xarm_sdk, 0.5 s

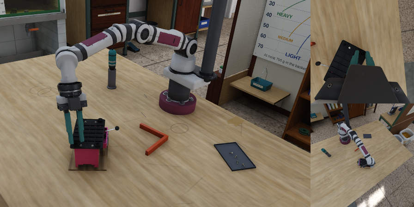R 583 99 123, 9 30 -95, 96 -27 0, 21. Camera 973 785 699, -63 -60 -49, -72 68 9
arm.set_servo_cartesian([583.2, 98.7, 122.7, 179.9, -18.2, 74.5])
arm.set_gripper_position(219)

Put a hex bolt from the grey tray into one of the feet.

arm.set_servo_cartesian([501.5, 150.0, 142.5, 181.0, -14.8, 67.0])
arm.set_gripper_position(251)
